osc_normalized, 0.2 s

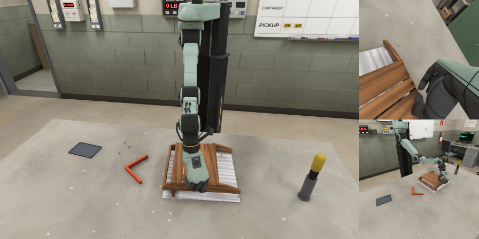R 643 459 85, -10 -32 -94, 47 82 -33, 3, tips 22 40 129, 24 73 131, 8 52 89, -13 48 78. Base. Camera 1147 823 768, -64 -56 -53, -65 76 -1

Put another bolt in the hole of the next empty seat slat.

[0.000, 0.000, 0.000, 0.000, 0.000, 0.000, 0.93, 0.000, 0.000, 0.000, 0.000, 0.000, 0.000, 0.000, 0.000, 0.000, 0.000, 0.004, 0.008, 0.000, 0.000, 0.000]
